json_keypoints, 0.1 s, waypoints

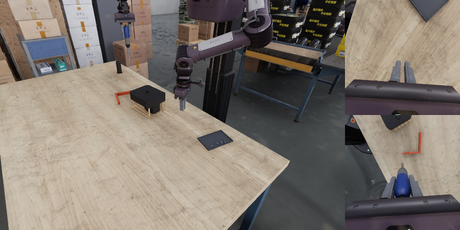R 389 -358 1142, 0 0 -100, 97 -25 0, 30. L 385 164 877, -1 0 -100, 88 47 0, 8. Base. Camera 962 785 1394, -53 -64 -55, -78 63 1
{"right": {"points": [389.7, -358.3, 1262.0, 365.0, -352.1, 1142.1, 413.4, -364.6, 1141.9]}, "left": {"points": [385.9, 163.6, 997.2, 397.8, 170.9, 877.2, 372.7, 157.5, 877.3]}, "base": [0.0, 0.0, 0.000]}

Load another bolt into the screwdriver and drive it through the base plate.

{"right": {"points": [390.1, -356.6, 1262.9, 379.4, -355.4, 1143.0, 398.7, -360.4, 1142.9]}, "left": {"points": [380.5, 193.5, 989.3, 394.6, 194.9, 869.2, 365.4, 194.2, 869.4]}, "base": [0.0, 0.9, 0.000]}
